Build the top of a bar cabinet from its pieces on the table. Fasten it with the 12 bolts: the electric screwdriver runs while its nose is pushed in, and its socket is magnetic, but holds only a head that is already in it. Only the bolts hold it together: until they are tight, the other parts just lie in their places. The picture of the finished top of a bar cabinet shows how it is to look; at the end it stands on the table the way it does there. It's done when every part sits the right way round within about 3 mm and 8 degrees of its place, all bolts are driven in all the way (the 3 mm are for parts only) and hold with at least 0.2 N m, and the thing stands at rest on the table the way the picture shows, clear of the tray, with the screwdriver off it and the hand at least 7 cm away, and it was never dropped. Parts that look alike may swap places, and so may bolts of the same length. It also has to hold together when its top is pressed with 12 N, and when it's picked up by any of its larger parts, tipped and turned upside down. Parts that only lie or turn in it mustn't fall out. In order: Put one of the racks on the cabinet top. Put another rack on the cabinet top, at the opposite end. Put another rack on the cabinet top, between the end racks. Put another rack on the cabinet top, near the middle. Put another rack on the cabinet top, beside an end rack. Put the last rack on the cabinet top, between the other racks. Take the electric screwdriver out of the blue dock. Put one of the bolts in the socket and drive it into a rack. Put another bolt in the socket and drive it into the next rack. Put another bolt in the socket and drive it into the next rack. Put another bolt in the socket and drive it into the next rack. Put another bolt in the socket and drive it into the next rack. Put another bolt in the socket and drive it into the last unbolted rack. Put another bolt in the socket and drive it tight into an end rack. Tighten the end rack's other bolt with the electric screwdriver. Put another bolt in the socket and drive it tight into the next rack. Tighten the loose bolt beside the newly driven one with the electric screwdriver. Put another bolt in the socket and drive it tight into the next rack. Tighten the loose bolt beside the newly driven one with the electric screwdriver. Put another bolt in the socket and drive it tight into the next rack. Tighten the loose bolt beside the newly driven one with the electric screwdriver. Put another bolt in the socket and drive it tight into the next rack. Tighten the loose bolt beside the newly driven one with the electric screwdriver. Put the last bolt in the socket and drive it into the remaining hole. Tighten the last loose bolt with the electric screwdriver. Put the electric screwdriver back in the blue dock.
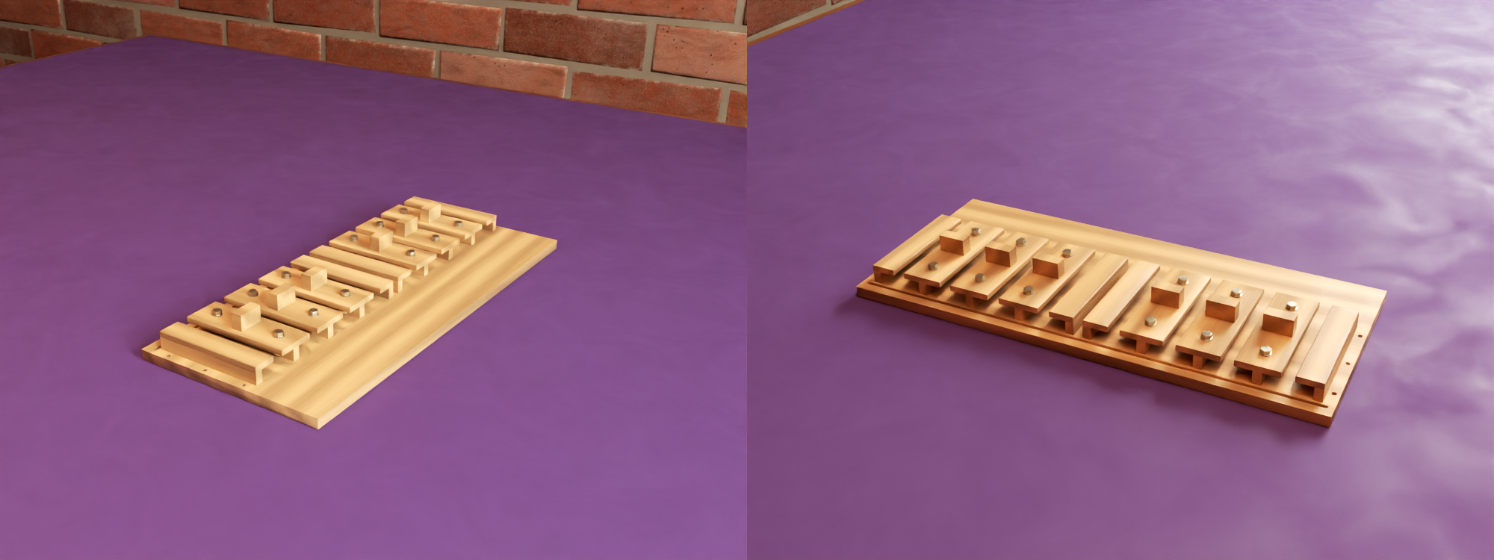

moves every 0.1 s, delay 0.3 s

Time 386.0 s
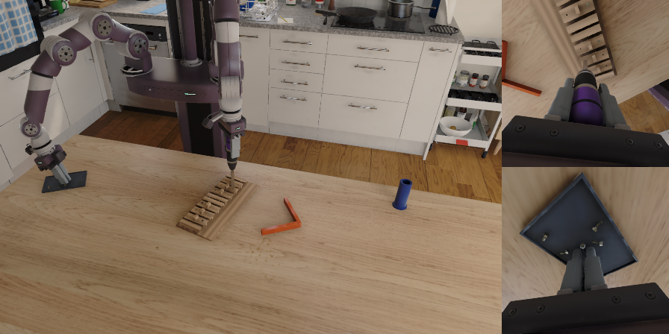C536 R330716532526596495521499598007e341606568 L484675516499600499453500588035e481560555

hold
hold
hold
hold
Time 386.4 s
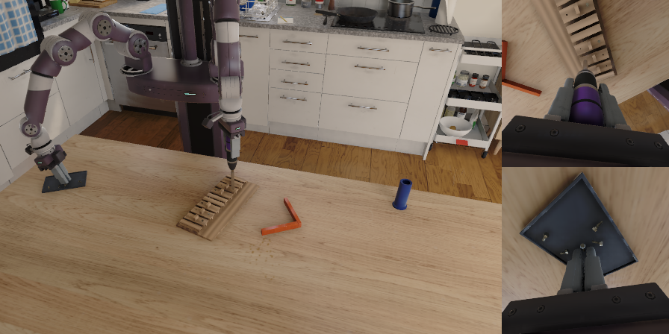C536 R330716532526596495521500598007e341606568 L484675516499600499453500588035e481560555

hold
hold
hold
hold
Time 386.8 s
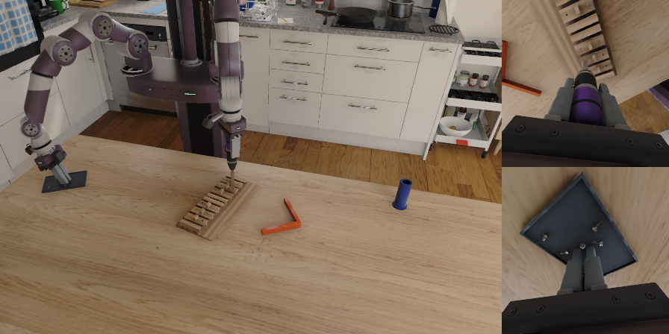C536 R330716532526596495521499598007e341606568 L484675516499600499453500588035e481560555

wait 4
R501498501500500500493
L500500501
L501503501
L501504501
L501505501
R500494500
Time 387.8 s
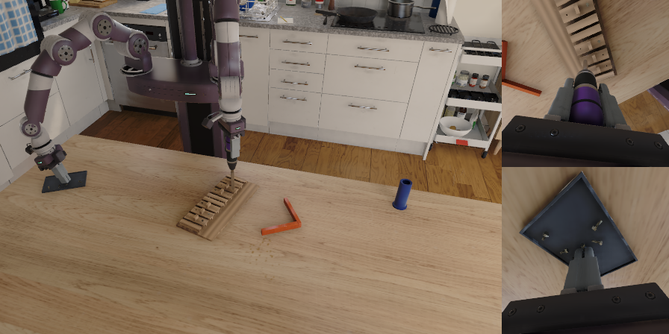C536 R330716532526596495521499598002e341606568 L484676517500600499453501588035e481560555

R500487500 L501503501
R505480500501503500500
R513476500502507499500
R527479497505515497500
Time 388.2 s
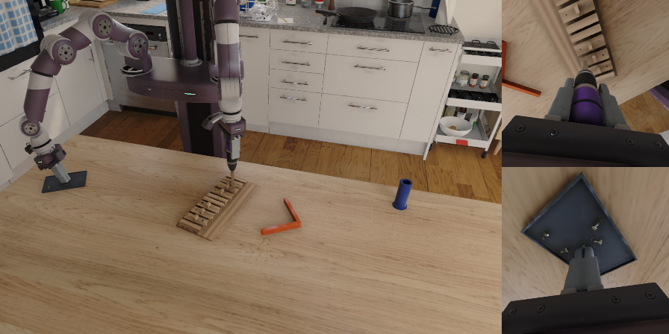C536 R329714532526596495521500598002e341604568 L484676516500600499453500588035e482560554

R541487495509523494500
R551494494511529493500
R555496493512531493500
R556497493513532494500
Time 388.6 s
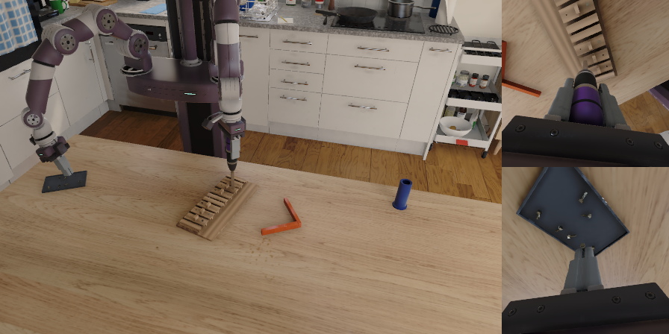C536 R340706531529596496540492591002e347596567 L484676517499600499453501588035e482560554

R557497493514532494500
R557498492514532494500 L501501501
R558498491514532493500
R558498490514532494500 L500501501
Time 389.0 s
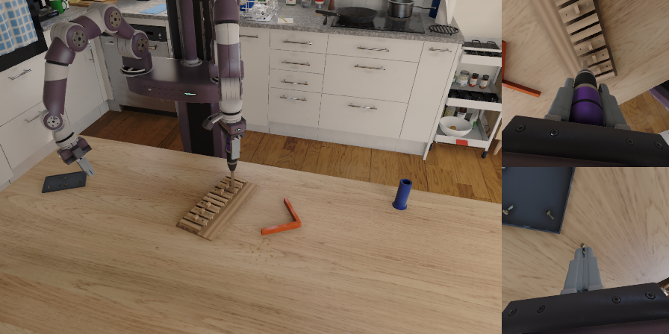C536 R363705528535594499575473560002e358593562 L484676516499600499453500588035e482560554

R557498490515531494500
R557497490516531494500
R557497489516531494500
R556497489517531495500
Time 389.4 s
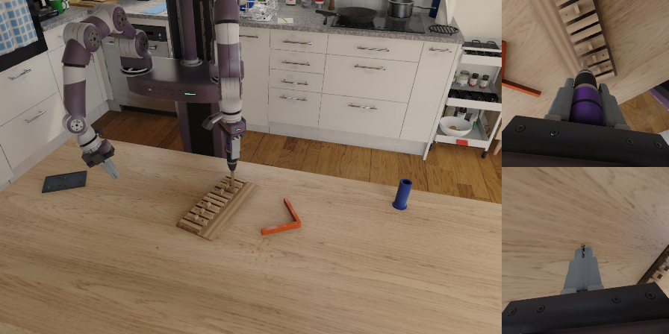C536 R387705524542591500590459514002e370592557 L484676516500600499453500588035e481560554

R556497488518531495500
R555498487518530495500
R555499487518530495500
R556499487518530495500
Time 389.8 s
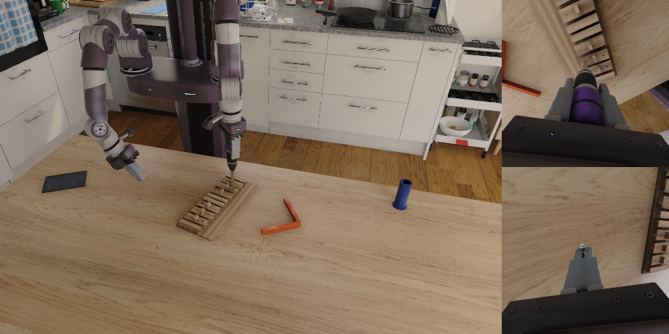C536 R410704519548588503582456463002e383594553 L484676516499600499453500588035e481560554

R556497486519529495500
R555497486520529496500
R555497485520529496500
R553499485519527496500
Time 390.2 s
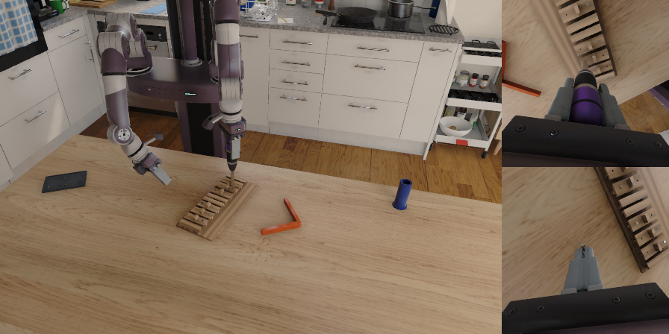C536 R434704513555584504555468422002e396599550 L485676516499600499453500588035e481560554

R549501486518524497500
R540507490513518498500
R529514495507510498500
R518517498502505498500
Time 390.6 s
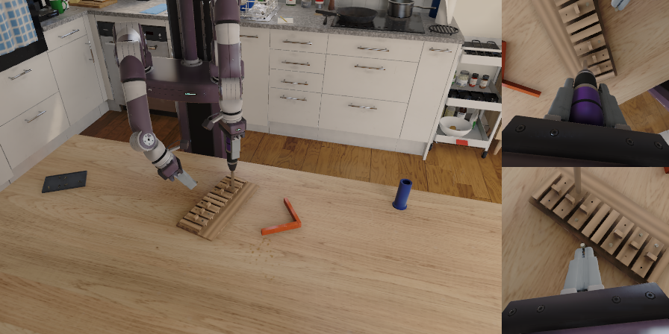C536 R456704507560580506520493402002e407607548 L485676516499600499453500588035e481560554

R509515500500502499500
R503512501
R500508501
R499505500
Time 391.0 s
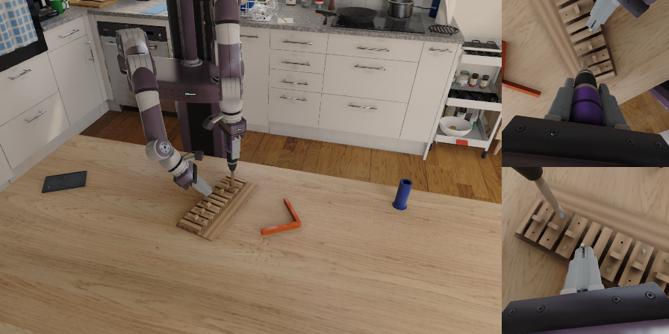C536 R465710506561579506510500400002e412616549 L485676516499600499453500588035e481560554

R499505501
hold
R499506501
hold
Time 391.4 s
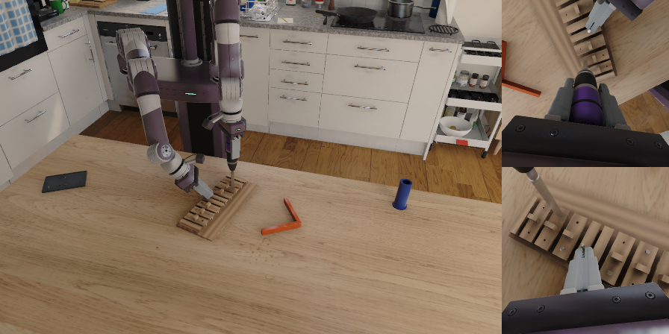C536 R465711506562578505510499400002e412618548 L485676517499600499453501588035e481560554

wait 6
L500499501
L500497501
L498490500500501501500
L494482500500501502500
L488478500499502505500
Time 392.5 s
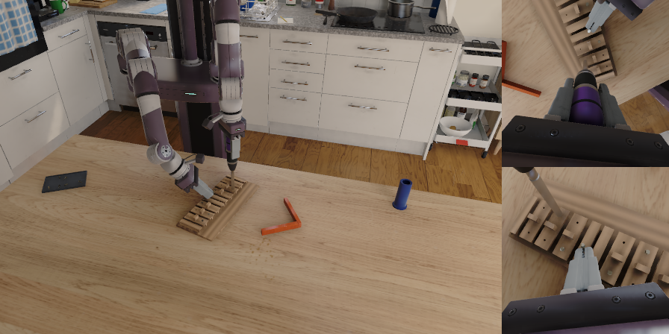C536 R465711506562578506510499400002e412618548 L485676517499600499453501588035e481560554

L484482501499504507500
R500504501 L483487501499504508500
R501501502 L484492501499503508500
R497493502 L484494501499503508500
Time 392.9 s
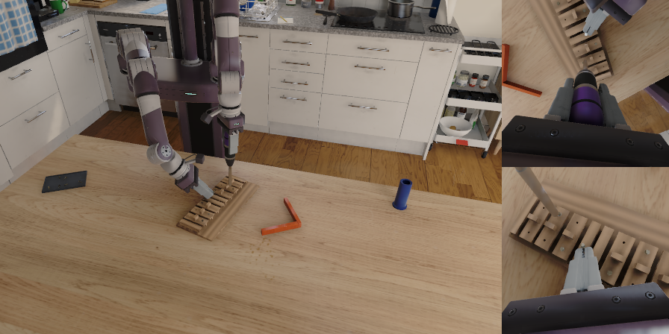C536 R465711506562578506510499400002e412618548 L481670517495600498455499589035e481556559

R490484501500500501500 L483494503499504508500
R481480502500500502500 L480493504498505509500
R473482504500500503500 L478493505497505510500
R466487506500499504500 L476495504497505510500
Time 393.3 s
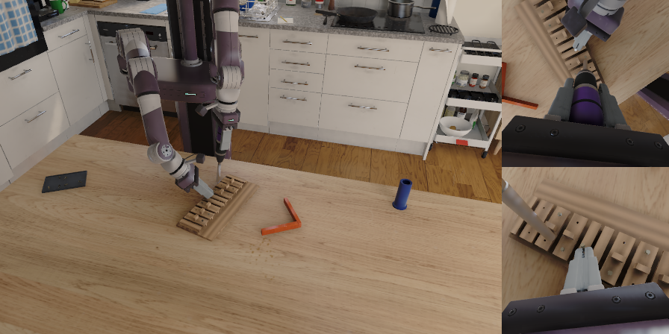C536 R465710506561579505510499400002e411614549 L475667517483599498460495592035e481555561

R460491506500499505500 L476497502497505511500
R454495507500499506500 L475497502497505511500
R448499509499499508500 L475496504496505512500
R445500510499499508500 L474497505496505512500
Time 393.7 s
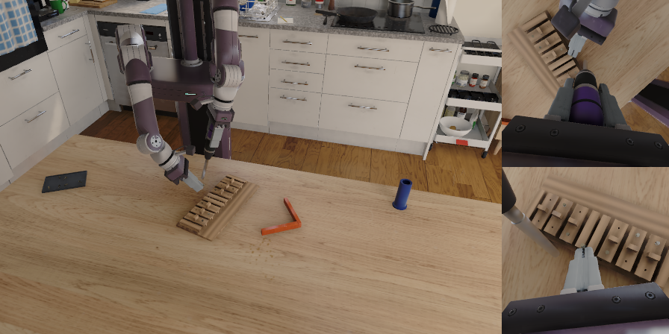C536 R453703507558581505510499400002e405604548 L465666518470595496468494595035e480556562

R444498510500500508500 L473498504496505512500
R445499509500500509500 L471499503496505512500
R447500509499499509500 L471499502495505513500
R449500509499499508500 L472500502495505512500
